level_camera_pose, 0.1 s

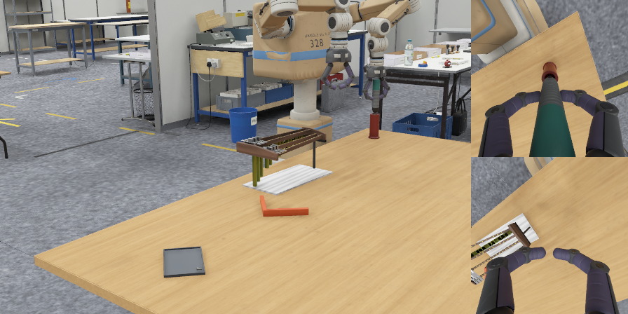R 354 362 2135, -1 100 1, 97 1 24, 10, tips 0 -14 130, 0 13 130. L 579 477 2526, 0 100 0, 91 0 41, 23, tips 0 22 130, 0 -18 130. Base. Camera 640, -1 27 96, 100 3 0
R588590784499600501597501524010t500500500i500500500 L645619882500600500591500541023t500500500i500500500 B500500500

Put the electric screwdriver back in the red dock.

R589590784499600501597501524010 L645622881500600500591500541009t500487493i500521486
